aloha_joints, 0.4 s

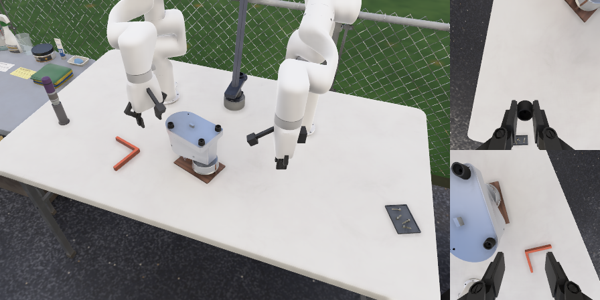R joints 35 2 -12 106 2 70 -38, 513 -127 285, 3 4 -100, 87 -50 0, 58. L joints 33 -1 -32 113 -1 68 -69, 531 325 261, 1 0 -100, -94 -35 0, 22. Camera 1255 409 1010, -66 -24 -71, -34 94 0
[0.577, -0.026, -0.562, 1.971, -0.014, 1.184, -1.196, 0.24, 0.615, 0.030, -0.211, 1.853, 0.040, 1.220, -0.659, 0.65]

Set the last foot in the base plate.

[0.665, -0.142, -0.422, 2.006, -0.058, 1.264, -1.024, 0.00, 0.495, -0.009, -0.305, 1.878, 0.054, 1.225, -0.876, 0.65]
